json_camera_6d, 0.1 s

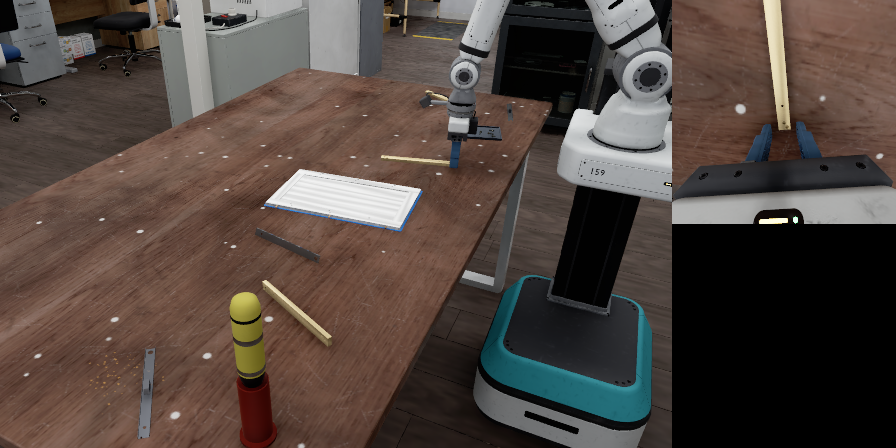R 302 -164 1435, -1 86 51, 22 -50 84, 35. Base. Camera 603, 0 -86 -51
{"arm": {"position": [0.302, -0.164, 1.435], "rotation": [-0.976, -0.116, 0.185, 0.219, -0.496, 0.840], "gripper": 0.035}, "base": [0.000, 0.000, 0.000]}

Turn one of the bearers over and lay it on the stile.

{"arm": {"position": [0.301, -0.160, 1.437], "rotation": [-0.976, -0.118, 0.184, 0.219, -0.496, 0.840], "gripper": 0.035}, "base": [0.000, 0.000, 0.000]}
